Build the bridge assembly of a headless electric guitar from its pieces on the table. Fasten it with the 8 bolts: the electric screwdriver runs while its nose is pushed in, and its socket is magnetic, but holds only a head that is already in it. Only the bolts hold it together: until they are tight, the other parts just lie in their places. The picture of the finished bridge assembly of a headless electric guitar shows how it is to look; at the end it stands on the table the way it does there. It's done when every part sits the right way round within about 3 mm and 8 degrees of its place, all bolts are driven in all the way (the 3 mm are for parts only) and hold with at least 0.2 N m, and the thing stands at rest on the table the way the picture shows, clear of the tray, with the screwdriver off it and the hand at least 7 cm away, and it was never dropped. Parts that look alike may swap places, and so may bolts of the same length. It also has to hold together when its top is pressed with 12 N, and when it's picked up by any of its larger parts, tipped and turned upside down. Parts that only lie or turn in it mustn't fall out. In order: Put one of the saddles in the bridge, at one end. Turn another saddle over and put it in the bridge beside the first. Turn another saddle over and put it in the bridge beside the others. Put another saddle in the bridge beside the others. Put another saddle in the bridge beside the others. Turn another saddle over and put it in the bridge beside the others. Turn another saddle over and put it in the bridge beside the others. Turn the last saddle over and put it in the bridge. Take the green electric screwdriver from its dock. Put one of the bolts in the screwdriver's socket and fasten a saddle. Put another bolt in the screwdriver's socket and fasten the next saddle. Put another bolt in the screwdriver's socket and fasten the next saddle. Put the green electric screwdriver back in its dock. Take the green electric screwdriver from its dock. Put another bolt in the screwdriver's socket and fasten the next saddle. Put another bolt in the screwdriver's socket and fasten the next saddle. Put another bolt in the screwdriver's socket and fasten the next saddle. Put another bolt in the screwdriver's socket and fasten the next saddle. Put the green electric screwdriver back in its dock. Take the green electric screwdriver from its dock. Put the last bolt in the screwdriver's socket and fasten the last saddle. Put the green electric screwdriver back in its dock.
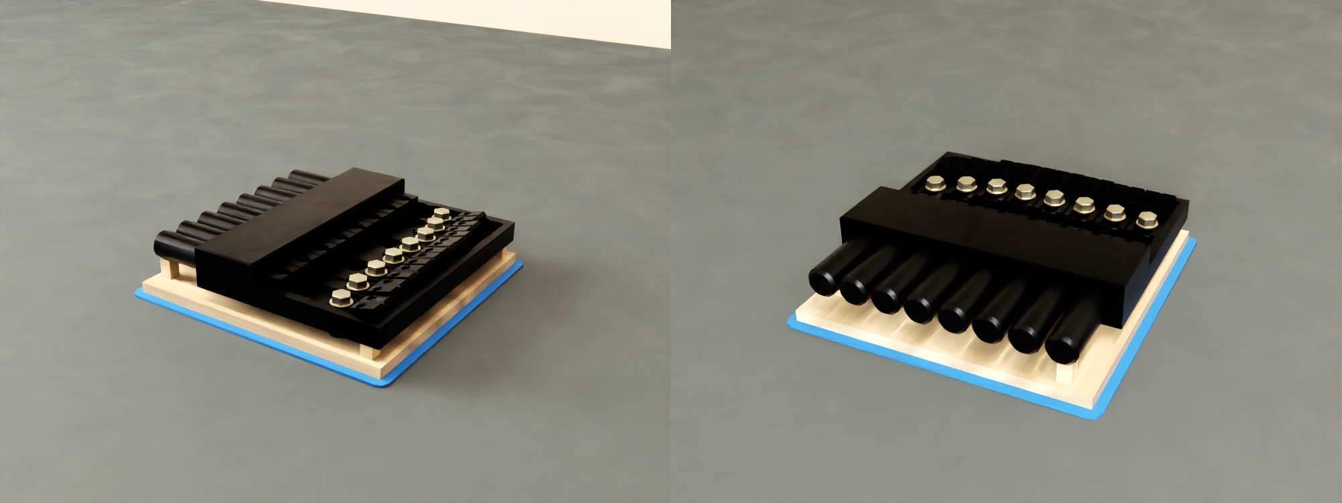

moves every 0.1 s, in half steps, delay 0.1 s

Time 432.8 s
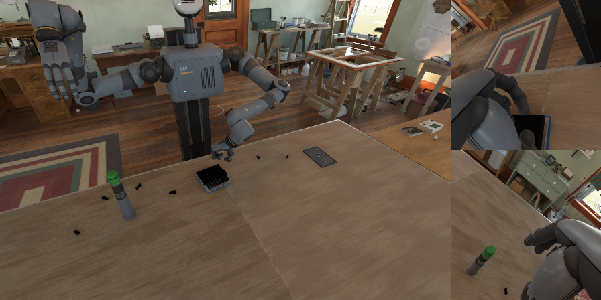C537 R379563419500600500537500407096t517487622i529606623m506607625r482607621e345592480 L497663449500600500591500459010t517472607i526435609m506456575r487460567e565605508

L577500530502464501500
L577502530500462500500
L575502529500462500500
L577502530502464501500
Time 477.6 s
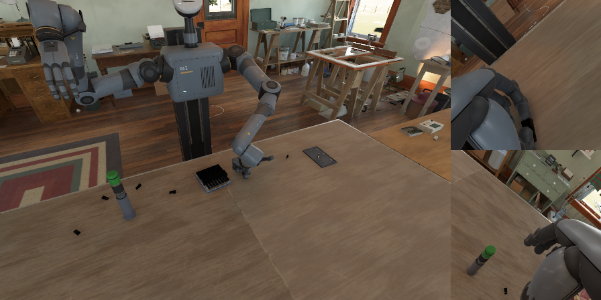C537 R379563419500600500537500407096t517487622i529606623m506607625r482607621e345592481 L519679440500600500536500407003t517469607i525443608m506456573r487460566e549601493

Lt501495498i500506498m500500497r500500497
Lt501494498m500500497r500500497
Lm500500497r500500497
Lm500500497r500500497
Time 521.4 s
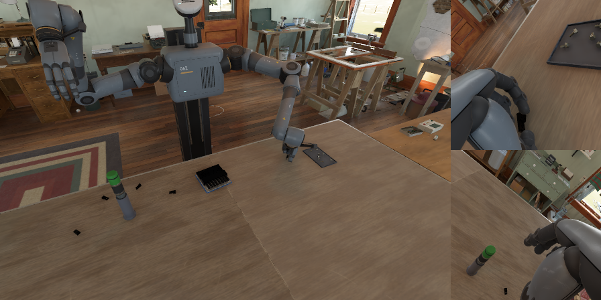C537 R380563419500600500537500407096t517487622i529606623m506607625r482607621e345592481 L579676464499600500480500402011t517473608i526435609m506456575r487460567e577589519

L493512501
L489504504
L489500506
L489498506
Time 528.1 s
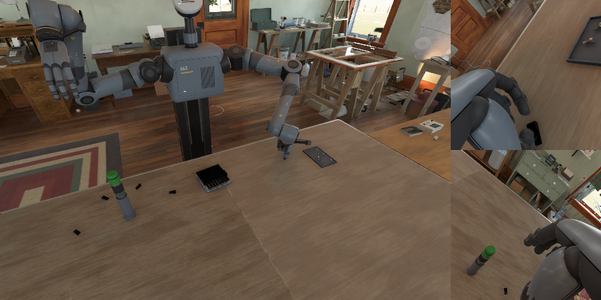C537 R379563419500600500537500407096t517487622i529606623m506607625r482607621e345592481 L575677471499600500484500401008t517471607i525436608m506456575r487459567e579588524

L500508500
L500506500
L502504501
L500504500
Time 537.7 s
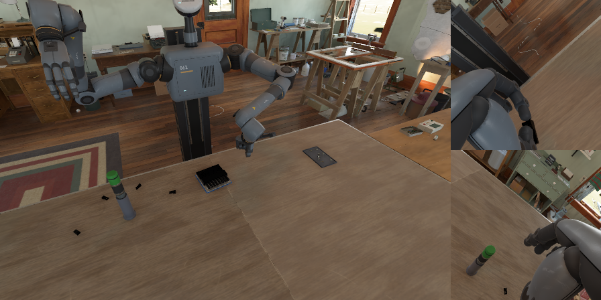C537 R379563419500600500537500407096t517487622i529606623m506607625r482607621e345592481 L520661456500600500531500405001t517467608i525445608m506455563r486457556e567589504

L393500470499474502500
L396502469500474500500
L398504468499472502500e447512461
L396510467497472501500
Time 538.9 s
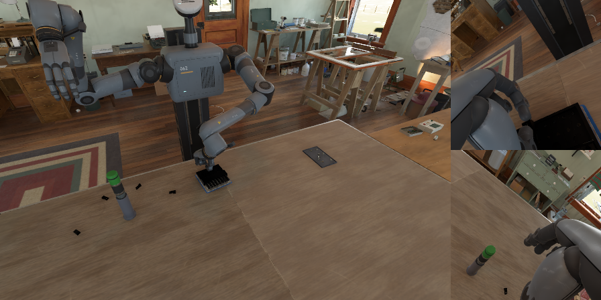C537 R380562419500600500537500407096t517487622i529606623m506607625r482607621e345592481 L476670443499600501564501423000t517467608i525445608m506455563r486457556e540600488

L502504501t501492496i499507497
hold
hold
hold
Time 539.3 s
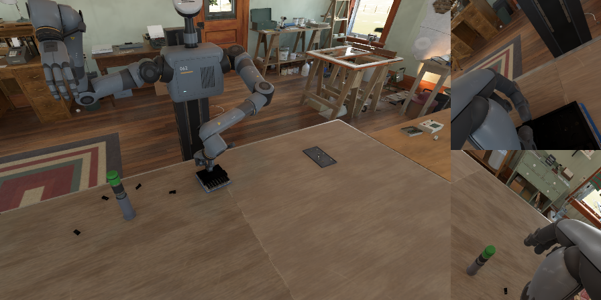C537 R379563419500600500537500407096t517487622i529606623m506607625r482607621e345592481 L476671443500600500564500423000t517467608i525445609m506455563r486457556e540601488

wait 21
Li499507496
hold
hold
hold
hold
hold
hold
Lt502492497
hold
hold
hold
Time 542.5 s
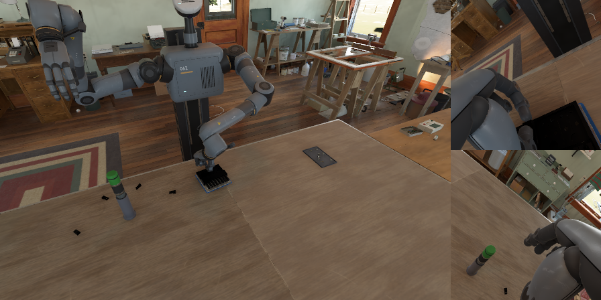C537 R379563419500600500537500407096t517487622i529606623m506607625r482607621e345592481 L476671443500600500564500423000t517467608i525445609m506455563r486457556e540601488

hold
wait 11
L500502500
hold
L500502500
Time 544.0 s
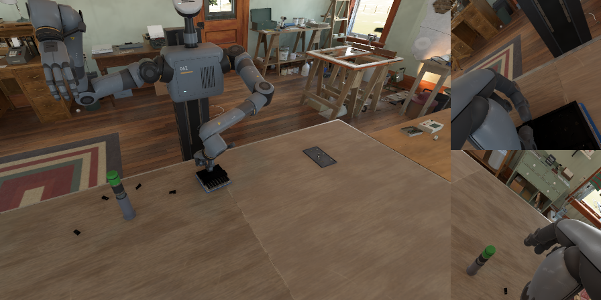C537 R379563419500600500537500407096t517487622i529606623m506607625r482607621e345592481 L476671443500600500564500423000t517467608i525445609m506455563r486457556e540601488

L500502500e499494497
L499504502
L499504502
L499504502
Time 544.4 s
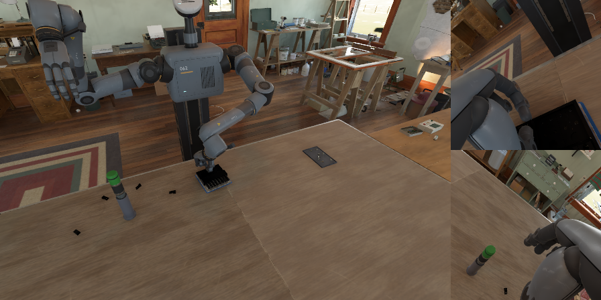C537 R379563419500600500537500407096t517487622i529606623m506607625r482607621e345592481 L476672443500600500564500423000t517467608i525445609m506455563r486457556e540600488

L500504500
L500504500
L498504499
hold
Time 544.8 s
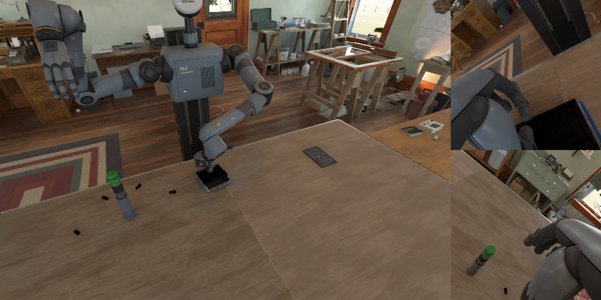C537 R379563419500600500537500407096t517487622i529606623m506607625r482607621e345592481 L476673443500600500564500423000t517467608i525445609m506455563r486457556e540601488

L498504499
hold
L499504502t501491496i499508496
L500500500
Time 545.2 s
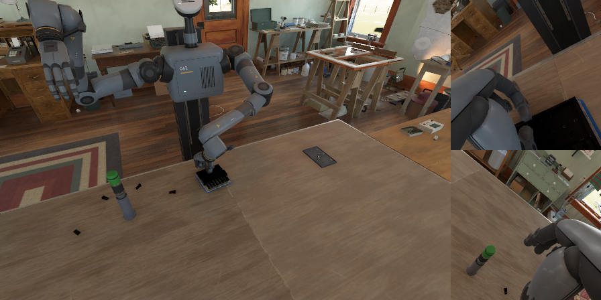C537 R379563419500600500537500407096t517487622i529606623m506607625r482607621e345592481 L475674443500600500564500423000t517467608i525446609m506455563r486457556e539601487

hold
L500500500t502491496
Lt502491496
hold
hold
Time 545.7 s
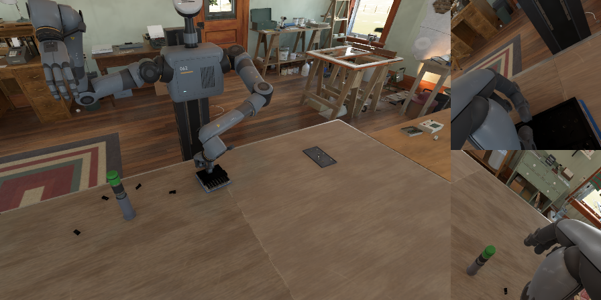C537 R379563419500600500537500407096t517487622i529606623m506607625r482607621e345592481 L475674443500600500564500423000t517467608i525447609m506455563r486457556e539601488

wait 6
L500504500
L502506501
L500506500
L499506502
hold
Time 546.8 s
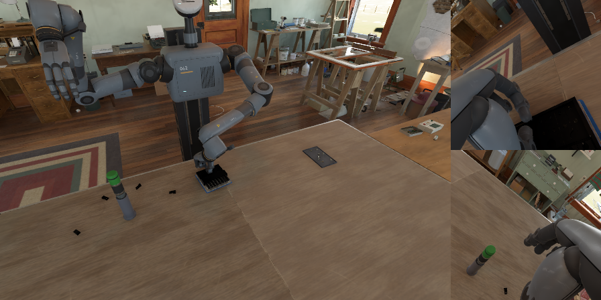C537 R379562419500600500537500407096t517487622i529606623m506607625r482607621e345592481 L475674443500600500564500423000t517466608i525447609m506455563r486457556e539601488

L500506504
L501506503
hold
hold
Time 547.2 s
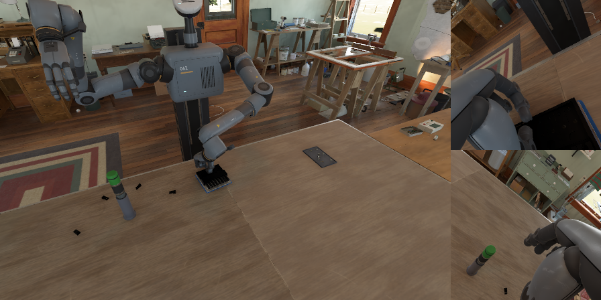C537 R379563419500600500537500407096t517487622i529606623m506607625r482607621e345592481 L476674444500600500564500423000t517466608i525446609m506455563r486457556e539601488

Li500505497
L502504496t500501500i500499500m500501503r500501503
Lt500505502i501493502m500502507r500500506
Lt499508503i501489503m500500507r500502509
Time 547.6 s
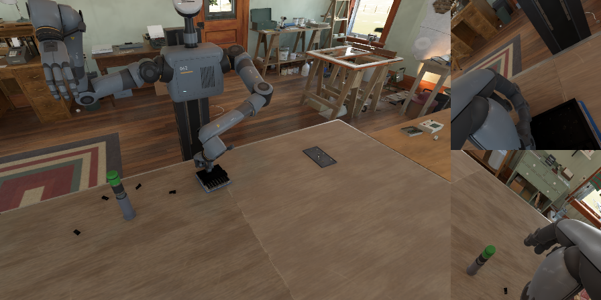C537 R379562419500600500537500407096t517487622i529606623m506607625r482607621e345592481 L475674444500600500564500423000t518460605i524450606m506455564r486457557e539601488

Lt499508503i501489503m500500506r500502507
Lt499507503i501490503m500500506r500501504
L500502500i501495501m500500504r500500502
Lt500501500i500499500r500500501
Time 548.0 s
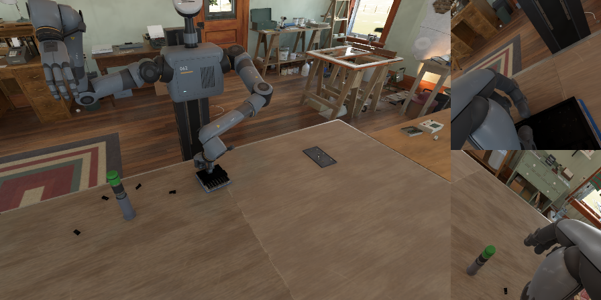C537 R379563419500600500537500407096t517487622i529606623m506607625r482607621e345592481 L475675443500600500564500423004t517468608i525439609m506456572r487460566e539601488

L500498500i500502500
L500490500
L499480497t500504500i500497500
L493470490
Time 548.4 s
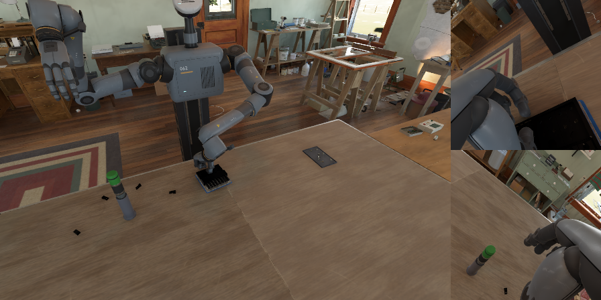C537 R379563419500600500537500407096t517487622i529606623m506607625r482607621e345592481 L475673443500600500564500423005t517469608i525439609m506456575r487460567e539601488

L488468488t500503500
L490480493
hold
hold
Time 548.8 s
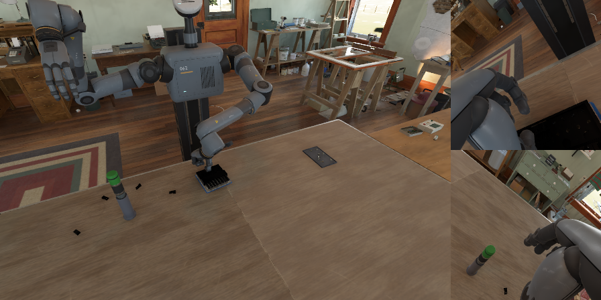C537 R379563419500600500537500407096t517487622i529606623m506607625r482607621e345592481 L473668442500600500564500423011t517472608i526435609m506456575r487460567e538599486

hold
hold
hold
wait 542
Rm500488501r501494501
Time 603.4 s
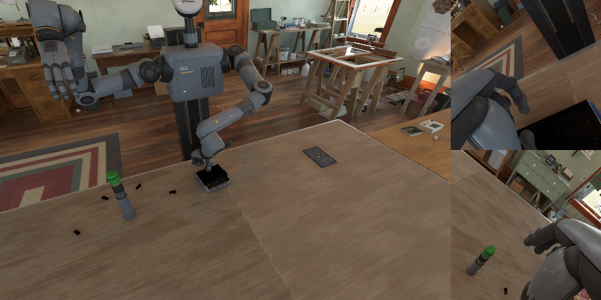C537 R379563419500600500537500407096t517487622i529606623m506607625r482607621e345592481 L474668442500600500564500423011t517472608i526435609m506456575r487460567e538599486

Rm500457489r503467498
Ri500499500m500441465r505439475
Rm500455456r504445454
Rm500479465r502469451
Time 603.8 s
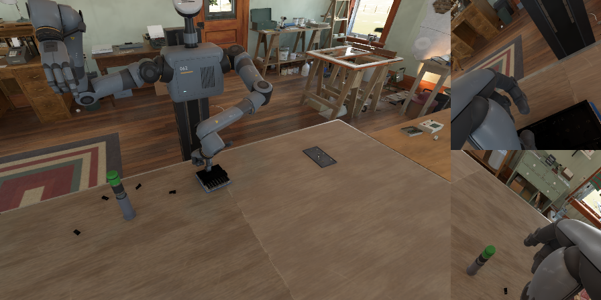C537 R379563419500600500537500407076t517487622i529605624m506554603r486557609e345592481 L474668442500600500564500423011t517472608i526435609m506456575r487460567e538599486

Rr500492473
Rm500498493r500498491
Rm500500496r500500495
Rm500500497
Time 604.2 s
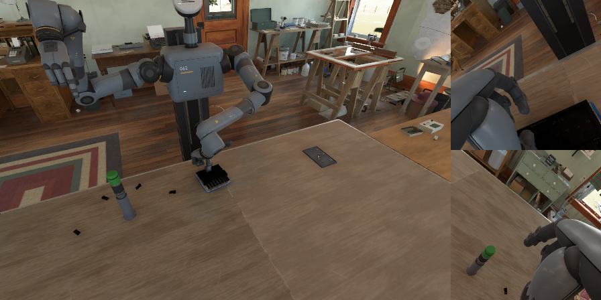C537 R379563419500600500537500407071t517487622i529605624m506544577r487540571e345592481 L474668442500600500564500423011t517472608i526435609m506456575r487460567e538599486

hold
hold
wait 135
R502512501500498500500t500505501i499490501e496506509 L508496501500496500500t500498500i500502500
R506536501500496500500t500510502i499485501e490516528 L525488502500488500500t501497499i500503499
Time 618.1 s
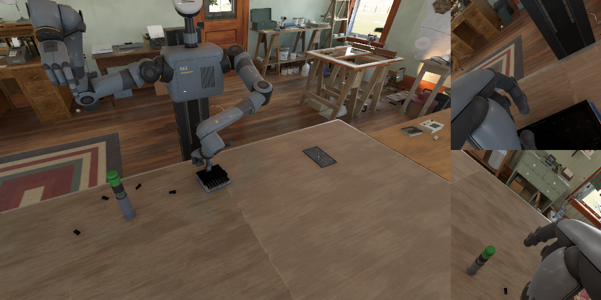C537 R379563419500600500537500407071t517487622i529605624m506544575r487540567e345592481 L474668442500600500564500423011t517472608i526435609m506456575r487460567e538599486

R511562500500494500500t500510501i499485497e484526550 L545482507500480500500t501495498i500505498m500500497r500500497
R513584501500490500500t500511500i499487490e481532568 L566482509500472500500t501493498i500506497
R515602500500488500500t500511494i499487485e480532579 L579486513502466501500m500500497r500500497
R514608498500488500500t500513488i499489488e489538569 L585490511502464501500t500496499i500503499m500500497r500500497
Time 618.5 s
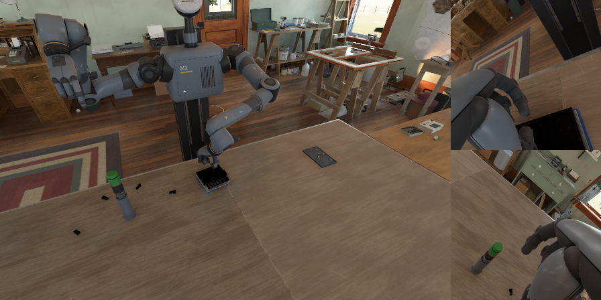C537 R381575419500600501542501409050t517499623i527586621m506544575r487540567e342597490 L482665443500600500574499433004t518468606i525440607m506456572r487460564e549597491

R514606498500486500500t500512485i499490494 L584490509500464500500t500497499i500503499m500500497r500500497
R517608497498486499500t500511489i499490499 L582492508500464500500t499504502i500497503m500500504r500500504
R518610495498488499500t500511495i499495500 L579492509500462500500e558482556
R519610497500488500500t500511499i499495500 L581494510502464501500
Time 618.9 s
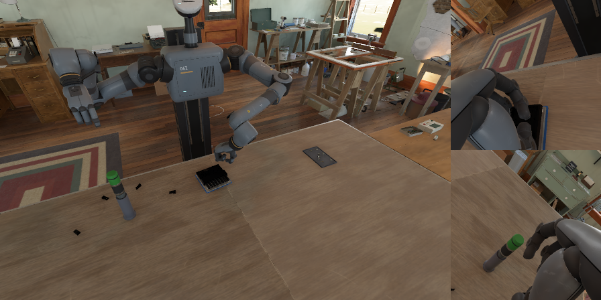C537 R385598418500600500550500414026t517515609i526572609m506544575r487540567e341606502 L500663445500600500590500455000t518464606i525443607m506456570r487460562e564595503

R518608499500488500500t500507500i500499500 L583496510500464500500
R516608498500488500500t501500499i500495498m500500499r500500499 L581502510500464500500i500499500
R517608497500486500500t501505497i499490496m500500497r500500497e509522535 L581502510500464500500e536484557
R517608497500486500500t501511495i499485493 L581500510500464500500
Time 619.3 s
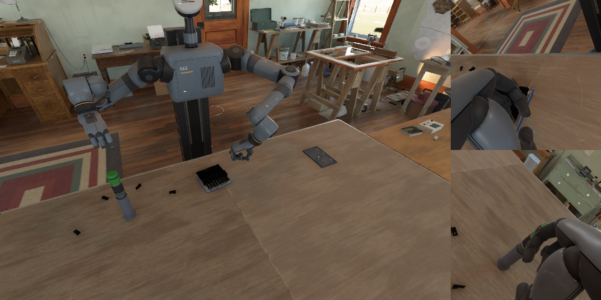C537 R388622418500600501558501418015t517524608i526567609m506544575r487540567e344615511 L517662448500600500598500482004t517468608i525439609m506456575r487460567e575592516

R517608497500488500500t501514495i499486494m500500497r500500497 L581500510500464500500
R518606499498488499500t501510498i500494498m500500497r500500497 L579500509500464500500
R518606499498488499500t499494504i501512506m500500503r500500503 L581500510502464501500
R519606497498488499500 L581500510500464500500e517478547
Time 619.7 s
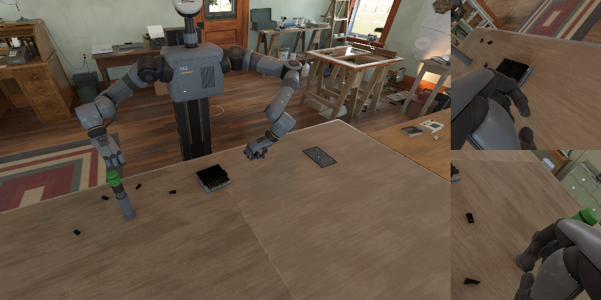C537 R392645417500600501566501425000t519536603i525552602m506544571r487541563e346619516 L534662450500600500600500509005t517469608i525439609m506456575r487460567e581588528

R517596497500488500500 L581500510500466500500
R512576497500490500500i500503501 L581500510500466500500
R507550499t500499500 L581500510500464500500
R504522500 L583500510500464500500
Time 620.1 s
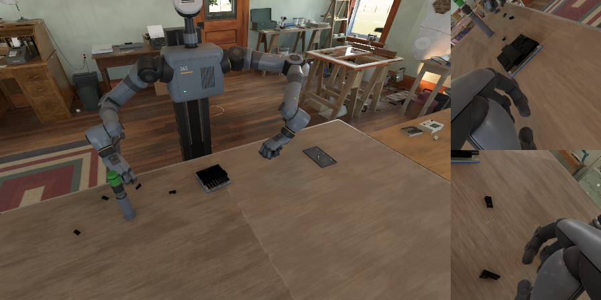C537 R396665416500600501572501431010t517528608i526565609m506544575r487540567e349623516 L551662452500600500594500534005t517469608i525439609m506456575r487460567e584585538

L582500512500464500500
R500500500 L579500509500464500500e505480528
Re500498500 L579500509500464500500
R498500499500498500500 L579498509500464500500
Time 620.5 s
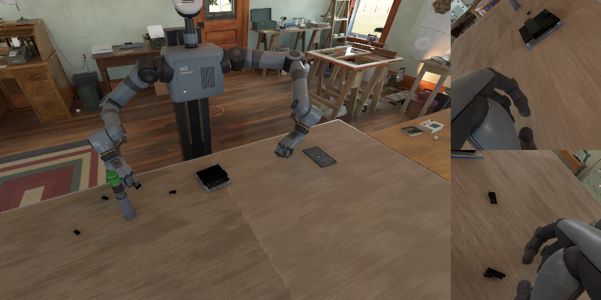C537 R396668416500600500572500431010t517527608i526565609m506544575r487540567e350625516 L569663454499600500581500558005t517469608i525439609m506456575r487460567e585581546

L581500510501464498500
R501500503500500500500 L580506511501464498500
L581506510498464499500
R500500500 L581510510498464499500
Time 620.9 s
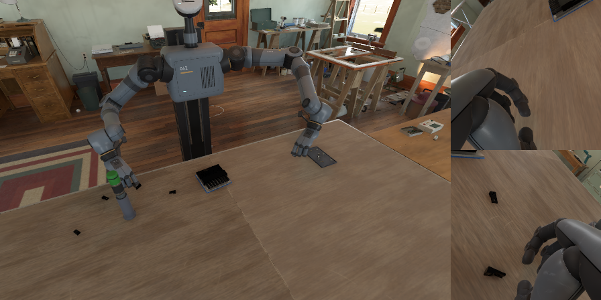C537 R396668417500600500573500431010t517527608i526565609m506544575r487540567e350624516 L586663456500600501563500578005t517469608i525439609m506456575r487460567e585578550

L583514510500464500500
L581514510500464500500
L581518510500464500500
L582524508501464498500
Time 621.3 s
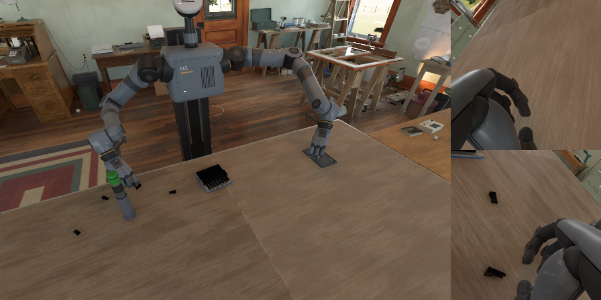C537 R396668416500600500573500431010t517527608i526565609m506544575r487540567e350624516 L603665458499600500539500592005t517469608i525439609m506456575r487460567e585580551

L572530506501468498500
L554536506499474497500
L534532506499484497500
hold
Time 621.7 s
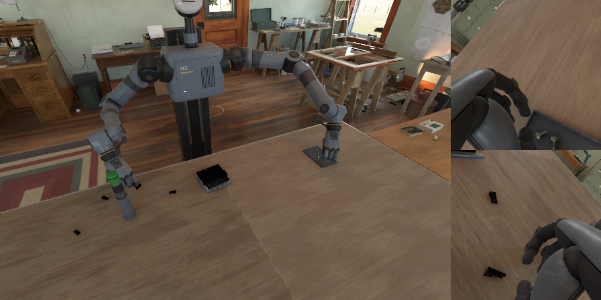C537 R396668416500600500573500431010t517527608i526565609m506544575r487540567e350624516 L618672459499600500517500599005t517469608i525439609m506456575r487460567e585584549

L504504500500498500500
L500500500
hold
hold
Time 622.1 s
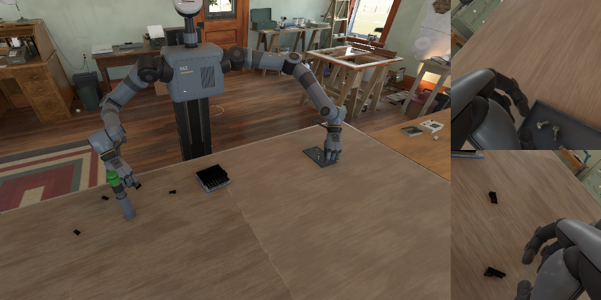C537 R396668416500600500573500431010t517527608i526565609m506544575r487540567e350624516 L620674460499600500514500599005t517469608i525439609m506456575r487460567e585585549

hold
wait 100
R503504503
R511516516
R516526523
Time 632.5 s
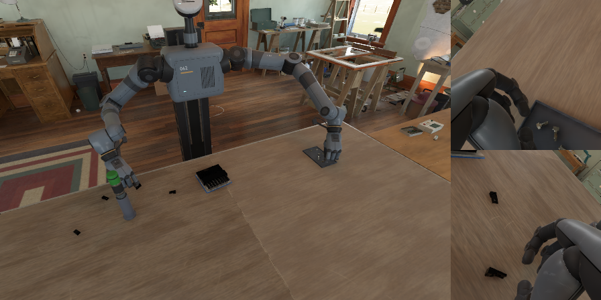C537 R396669417500600500573500431010t517527608i526565609m506544575r487540567e350624516 L619674460500600500514500599005t517469608i525439609m506456575r487460567e585585549

R515528520
R512524516
R511522514
R510518511
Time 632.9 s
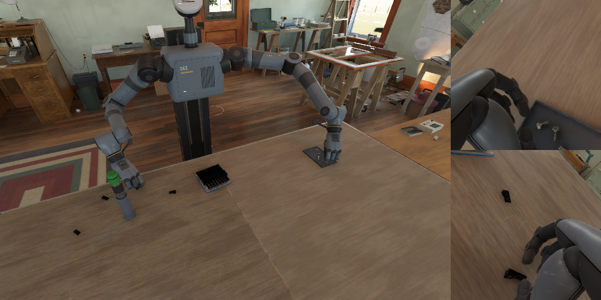C537 R400675421500600500573500431010t517527608i526565609m506544575r487540567e351625520 L619674460500600500514500599005t517469608i525439609m506456575r487460567e585585549

R507510505
hold
hold
hold
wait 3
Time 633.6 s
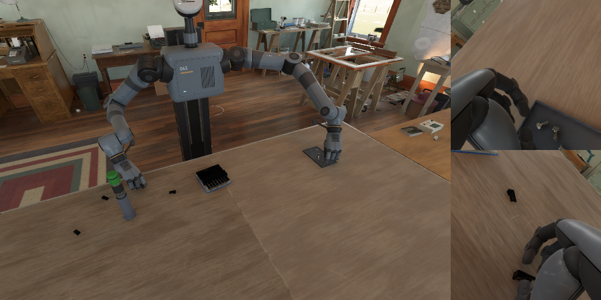C537 R401677422500600500573500431010t517527608i526565609m506544575r487540567e352626521 L619674460500600500514500599005t517469608i525439609m506456575r487460567e585585549

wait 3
R499504502
R499508502
R499510502
R498508499
R498506499
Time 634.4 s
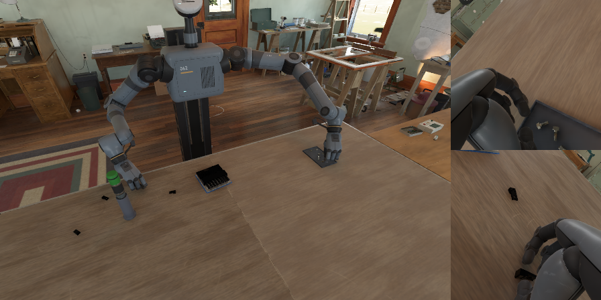C537 R401678422500600500573500431010t517527608i526565609m506544575r487540567e352626521 L619674460500600500514500599005t517469608i525439609m506456575r487460567e585585549

R500504500
hold
R500502500
R499504502
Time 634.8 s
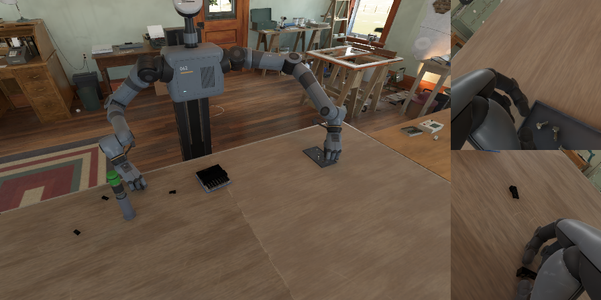C537 R401679422500600500573500431010t517527608i526565609m506544575r487540567e352626521 L619674460500600500514500599005t517469608i525439609m506456575r487460567e585585549

R499504502
R499504502
R500504500
R500500500
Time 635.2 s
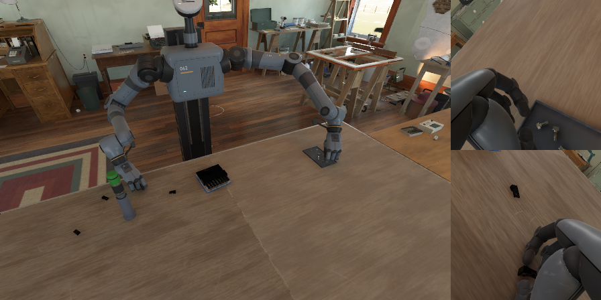C537 R400680423500600500573500431010t517527607i526565609m506544575r487540567e352626521 L619674460500600500514500599005t517469608i525439609m506456575r487460567e585585549

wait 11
Rt500505500i500495500
R500498500
R500496500500508500500i500495500
R500498500500520500500i500495500
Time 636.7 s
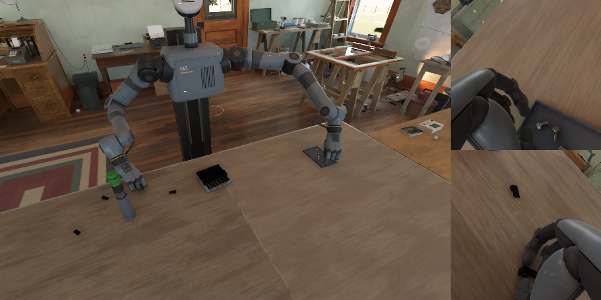C537 R400679423500600500573500431005t517531607i525561609m506544575r487540567e352626521 L619674460500600500514500599005t517469608i525439609m506456575r487460567e585585549

R499500502500528500500i500495500
R499500502500530500500t500502500i500495500
R499500502500532500500t500503500i500495500
R500500500500532500500t500504500i500495500
